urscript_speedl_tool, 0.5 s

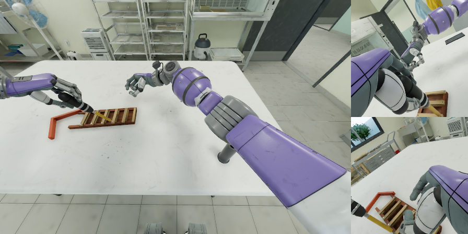R -210 326 414, -71 49 -51, -59 0 81, 12, tips 17 28 107, 17 65 108, 7 44 74, -10 40 66. L -357 280 309, 38 90 22, -73 44 -53, 22, tips 15 -25 125, 24 -62 125, 6 -61 126, -10 -43 56. Base. Head 0 50. Camera 1233, 0 77 64, 100 0 0

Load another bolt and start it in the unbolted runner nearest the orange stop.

speedl(in_tool([0.000, 0.000, 0.000, 0.00, 0.00, 0.00]), a=5) # right
rq_move(224) # right
set_thumb([0.000, 0.000, 0.000]) # right
set_index([0.000, 0.000, 0.000]) # right
set_middle([0.000, 0.000, 0.000]) # right
set_ring([0.000, 0.000, 0.000]) # right
speedl(in_tool([0.001, 0.005, 0.008, 0.00, 0.00, 0.00]), a=5) # left
rq_move(237) # left
set_thumb([0.000, 0.000, 0.000]) # left
set_index([0.000, 0.000, 0.000]) # left
set_middle([0.000, 0.000, 0.000]) # left
set_ring([0.000, 0.000, 0.000]) # left
set_base([0.000, 0.000, 0.000])
set_head([0.00, 0.00])
